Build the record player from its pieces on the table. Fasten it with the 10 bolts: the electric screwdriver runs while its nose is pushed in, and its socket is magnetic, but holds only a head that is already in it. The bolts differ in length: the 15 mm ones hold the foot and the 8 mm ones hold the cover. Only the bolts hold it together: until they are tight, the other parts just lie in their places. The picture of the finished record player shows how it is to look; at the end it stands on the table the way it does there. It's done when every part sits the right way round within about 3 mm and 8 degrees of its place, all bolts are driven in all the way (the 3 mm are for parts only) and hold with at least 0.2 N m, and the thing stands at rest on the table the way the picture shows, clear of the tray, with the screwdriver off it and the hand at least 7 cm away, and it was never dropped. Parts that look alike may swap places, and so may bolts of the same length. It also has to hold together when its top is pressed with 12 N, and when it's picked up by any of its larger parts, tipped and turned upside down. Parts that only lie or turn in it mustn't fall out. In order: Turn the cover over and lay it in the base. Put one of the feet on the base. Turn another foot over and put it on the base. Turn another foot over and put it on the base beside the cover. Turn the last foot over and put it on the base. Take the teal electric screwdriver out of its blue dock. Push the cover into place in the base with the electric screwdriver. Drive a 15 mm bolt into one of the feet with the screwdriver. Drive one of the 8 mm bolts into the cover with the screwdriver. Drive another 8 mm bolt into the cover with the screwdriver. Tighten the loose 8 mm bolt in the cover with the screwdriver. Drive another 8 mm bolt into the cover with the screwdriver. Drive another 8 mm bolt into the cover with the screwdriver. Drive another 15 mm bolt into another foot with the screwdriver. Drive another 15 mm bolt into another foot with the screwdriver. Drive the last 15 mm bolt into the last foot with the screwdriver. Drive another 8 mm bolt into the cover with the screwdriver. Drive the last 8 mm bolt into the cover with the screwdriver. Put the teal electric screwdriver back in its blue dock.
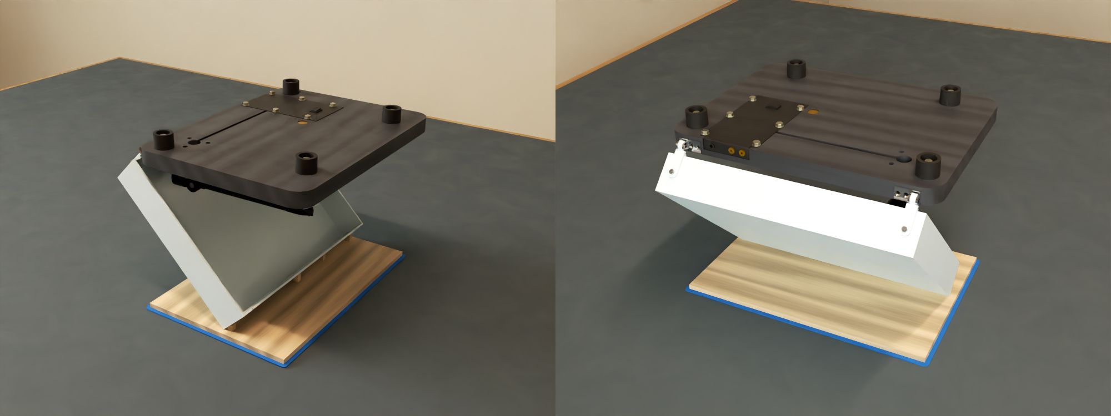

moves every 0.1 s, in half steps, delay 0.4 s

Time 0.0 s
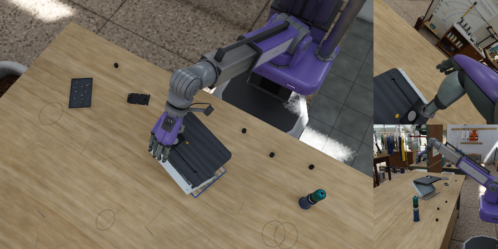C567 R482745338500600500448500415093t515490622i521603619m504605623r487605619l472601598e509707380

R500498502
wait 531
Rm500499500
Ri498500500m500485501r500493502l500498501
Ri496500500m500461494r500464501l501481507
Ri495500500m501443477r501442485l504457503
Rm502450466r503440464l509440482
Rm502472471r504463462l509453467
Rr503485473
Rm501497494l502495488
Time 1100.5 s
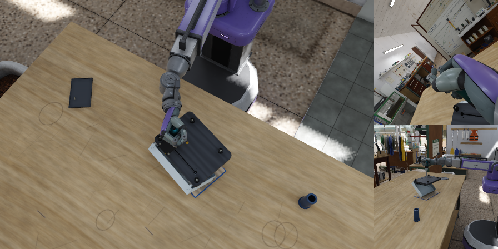C567 R494741336569504428428495431000t535565601i518532574m506529574r492526568l481528569e487746415

hold
R498504500
hold
Rt498502498l501500483
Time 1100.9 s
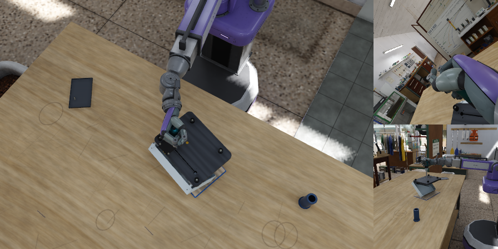C567 R494741336569504428428495431000t535565602i518532574m506529574r492526568l481527569e487746415

hold
R499504502
Rr500501497
hold
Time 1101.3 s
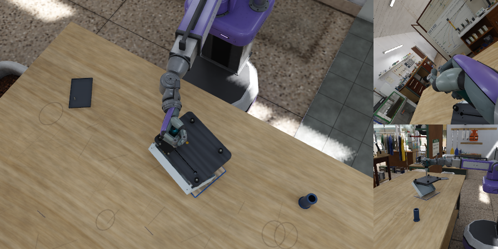C567 R494742336569505428428495431000t534565602i518532574m506529574r492526568l481528569e487746415

Rt499502500
Rr499500497
Rl501500483
hold
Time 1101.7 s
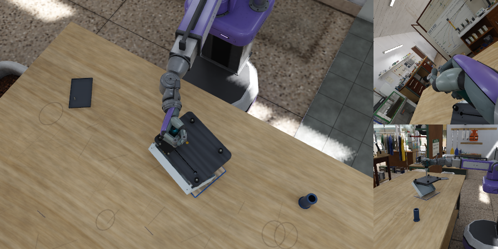C567 R494742336569505428428495431000t534565601i518532574m506529574r492526568l481528569e487746415

hold
hold
Rt498502498
hold
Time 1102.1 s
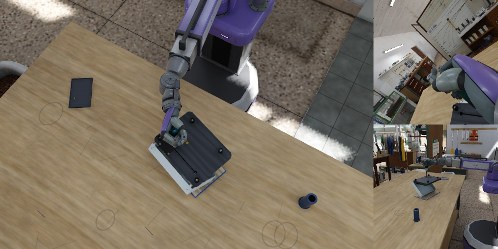C567 R494742336569505428428495431000t535565602i518532574m506529574r492526568l482528569e487746415

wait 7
Rt499502500
hold
hold
Rt498502499r499499497
hold
hold
hold
hold
hold
hold
Rt498502498
hold
hold
Rr499500497
Rl502500483
hold
Rt498501500
hold
hold
Rl501500483
hold
hold
hold
hold
hold
hold
Rl501499483
hold
hold
Rt499502500
hold
hold
hold
Rr499501497
Rl501500483
Rt499503498
hold
hold
hold
Rr499500496
hold
Rt499502498
hold
hold
hold
Rr499499497
hold
hold
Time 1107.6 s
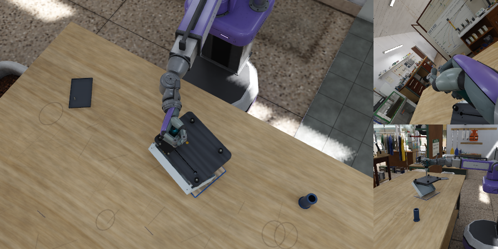C567 R494742336569505428428495431000t535566601i518532574m506529574r491526568l481528569e487746415

Rl502500483
hold
hold
Rt499501500
hold
Rl501500483
hold
hold
hold
hold
Rr500500497
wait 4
R499498502
R499490502r499500497
R495484503497502497500
R481478507496504499500
R466472513494508501500t499501500
R445472520495512505500t499500500
R430478524494514508500
